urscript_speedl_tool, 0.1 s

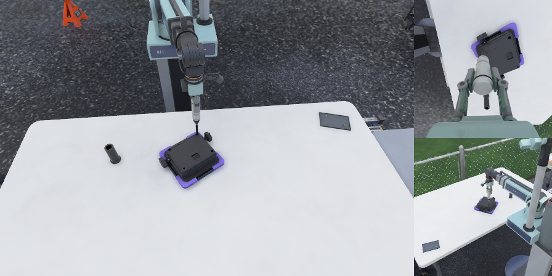R -46 691 693, 0 100 0, 20 0 -98, 33. Base. Camera 949, 0 79 61, 100 0 0

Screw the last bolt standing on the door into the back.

speedl(in_tool([-0.001, 0.002, 0.005, 0.00, 0.00, 0.00]), a=5)
rq_move(255)
set_base([0.000, 0.000, 0.00])
